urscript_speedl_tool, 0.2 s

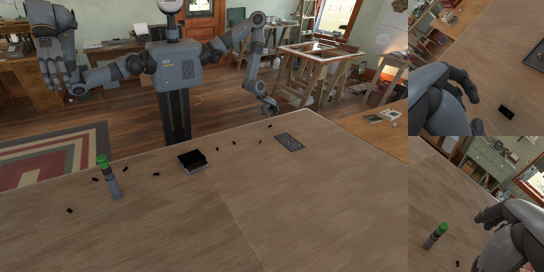R -483 255 672, 0 100 0, 38 0 -92, 96, tips 17 -13 122, 29 106 123, 6 107 125, -18 107 121. L 393 653 1071, 0 100 0, -99 0 -15, 11, tips 17 -27 107, 26 -65 109, 6 -44 75, -13 -40 67. Base. Camera 722, -1 60 80, 100 2 0

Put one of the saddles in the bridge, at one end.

speedl(in_tool([0.000, 0.000, 0.000, 0.00, 0.00, 0.00]), a=5) # right
rq_move(0) # right
set_thumb([0.000, 0.000, 0.000]) # right
set_index([0.000, 0.000, 0.000]) # right
set_middle([0.000, 0.000, 0.000]) # right
set_ring([0.000, 0.000, 0.000]) # right
speedl(in_tool([0.007, -0.022, -0.002, 0.01, -0.01, 0.64]), a=5) # left
rq_move(227) # left
set_thumb([0.000, 0.000, 0.000]) # left
set_index([0.000, 0.000, 0.000]) # left
set_middle([0.000, 0.000, 0.000]) # left
set_ring([0.000, 0.000, 0.000]) # left
set_base([0.000, 0.000, 0.00])
